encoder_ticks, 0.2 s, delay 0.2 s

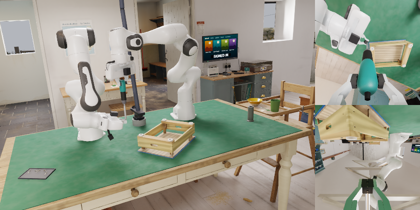R joints -33 4 26 158 78 79 19, 388 -217 180, 0 97 -23, -100 0 0, 1. L joints 9 35 70 84 -32 84 -70, 389 -205 397, 0 0 -100, -52 85 0, 35. Camera 1746 -580 650, -89 37 -27, 40 91 -6
1669,2090,2339,3845,2934,2942,2264,1,2145,2441,2840,3005,1681,2999,1248,35

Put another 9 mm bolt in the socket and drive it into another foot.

1669,2090,2339,3845,2934,2943,2264,0,2146,2440,2840,3003,1680,3001,1249,25
